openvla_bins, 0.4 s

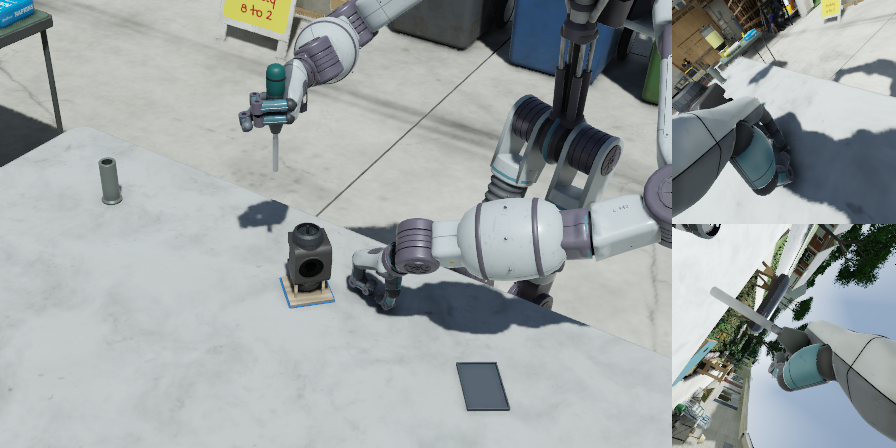R -187 -210 1493, -90 21 -37, 42 52 -74, 0, tips 48 76 128, 29 48 84, 8 47 83. L 78 156 1663, -5 80 60, 66 47 -59, 3, tips 24 -41 133, 26 -76 136, 8 -54 93. Base. Camera 1112, 5 -80 -60

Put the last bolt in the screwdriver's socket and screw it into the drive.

128 128 128 128 128 128 0 128 128 128 128 128 128 128 128 128 128 130 129 128 128 128 6 128 128 128 128 128 128 128 128 128 128 128 128
